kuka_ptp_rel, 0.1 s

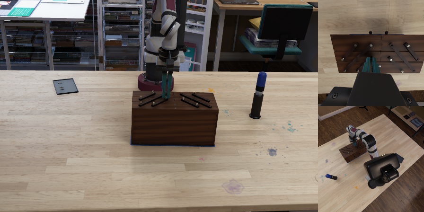R joints 0 29 92 -19 70 169, 429 -2 178, 0 0 -100, 14 99 0, 4. Camera 1669 -161 808, -87 9 -48, 8 100 4

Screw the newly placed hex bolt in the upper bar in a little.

PTP_REL {A1 0.00, A2 -0.34, A3 -0.34, A4 -0.27, A5 0.81, A6 -0.27}
GRIP(0.0)
